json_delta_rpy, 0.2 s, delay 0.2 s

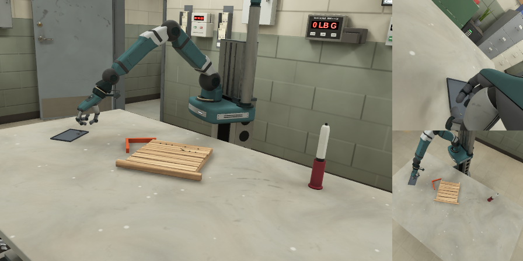R 697 95 53, 0 -6 -100, 98 21 -1, 3, tips 18 34 107, 18 60 108, 6 43 74. Base. Camera 905 1599 501, -42 -86 -29, -90 42 6

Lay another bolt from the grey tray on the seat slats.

{"arm": {"position": {"x": 13.8, "y": -15.6, "z": -17.6}, "rotation": {"roll": -0.1, "pitch": -0.2, "yaw": -1.3}}}
